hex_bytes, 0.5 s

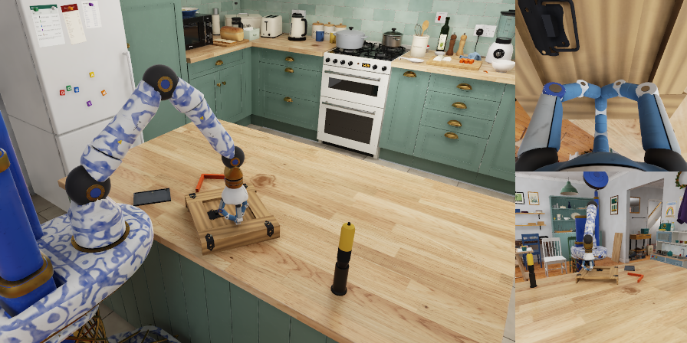R -78 811 1089, 1 100 0, 98 -1 -18, 0, tips 0 -9 132, 7 4 131, -7 4 133. Base. Camera 868, 0 49 87, 100 0 0

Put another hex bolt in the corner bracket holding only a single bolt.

7D081C7F3800800800FFF800800800800800800800800800800800800
